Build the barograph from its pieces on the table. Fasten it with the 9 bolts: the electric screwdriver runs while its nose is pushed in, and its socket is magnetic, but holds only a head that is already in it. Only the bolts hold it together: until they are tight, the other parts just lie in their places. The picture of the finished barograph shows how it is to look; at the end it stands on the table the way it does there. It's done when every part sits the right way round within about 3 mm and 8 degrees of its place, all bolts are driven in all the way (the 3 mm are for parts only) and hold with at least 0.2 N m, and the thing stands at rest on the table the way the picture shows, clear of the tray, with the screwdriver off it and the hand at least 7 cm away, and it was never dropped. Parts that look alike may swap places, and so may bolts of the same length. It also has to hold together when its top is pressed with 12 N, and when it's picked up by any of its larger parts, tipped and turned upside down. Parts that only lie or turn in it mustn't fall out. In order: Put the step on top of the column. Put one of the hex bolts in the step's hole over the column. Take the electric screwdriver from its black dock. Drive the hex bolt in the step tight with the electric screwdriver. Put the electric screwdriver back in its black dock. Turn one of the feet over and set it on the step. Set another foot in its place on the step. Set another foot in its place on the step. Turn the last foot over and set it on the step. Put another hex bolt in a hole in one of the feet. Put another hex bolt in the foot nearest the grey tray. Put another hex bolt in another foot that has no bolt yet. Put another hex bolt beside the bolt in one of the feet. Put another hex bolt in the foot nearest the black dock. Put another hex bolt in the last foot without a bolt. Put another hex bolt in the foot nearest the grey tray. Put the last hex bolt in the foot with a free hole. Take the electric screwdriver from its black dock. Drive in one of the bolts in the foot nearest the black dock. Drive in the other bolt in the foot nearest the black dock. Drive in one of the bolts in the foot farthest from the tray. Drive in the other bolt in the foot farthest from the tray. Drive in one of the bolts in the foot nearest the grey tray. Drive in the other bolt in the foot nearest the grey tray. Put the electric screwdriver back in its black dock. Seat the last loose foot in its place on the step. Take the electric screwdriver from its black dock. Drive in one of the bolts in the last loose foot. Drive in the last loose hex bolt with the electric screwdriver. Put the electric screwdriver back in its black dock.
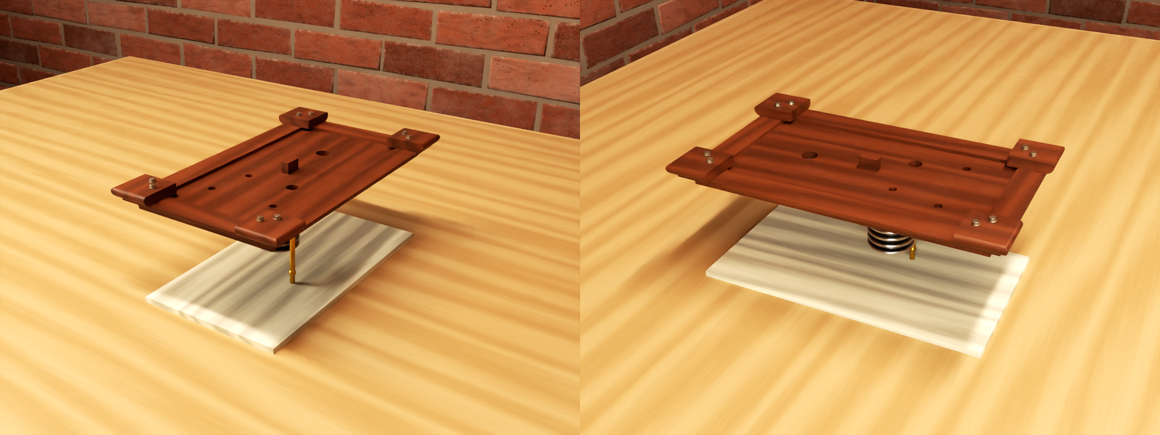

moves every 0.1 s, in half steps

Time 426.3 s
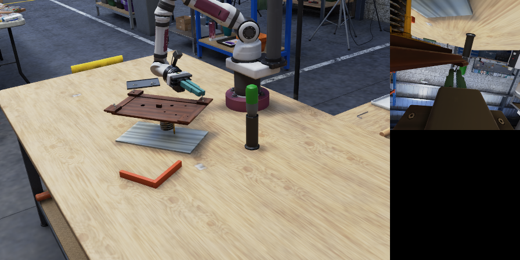C527 R496636572559513421579511561006

hold
R502504499
R502500499
R502496499
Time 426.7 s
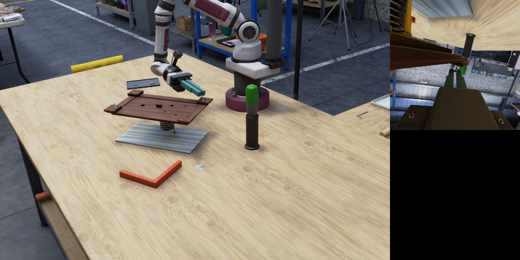C527 R496636572559514421579511561006

hold
hold
R500502500
R500504500
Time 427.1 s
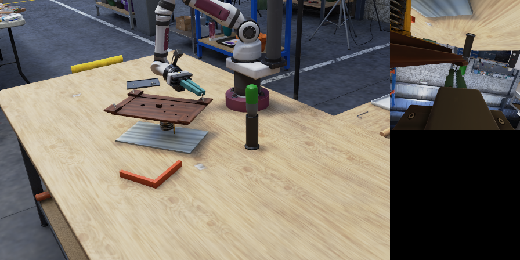C527 R496636572559514421579511561006

R500504500
R500504500
hold
hold
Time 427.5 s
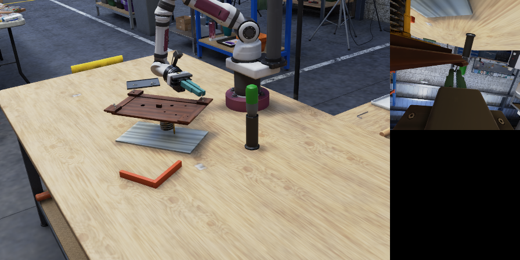C527 R496636572559513421579511561006

hold
hold
hold
hold
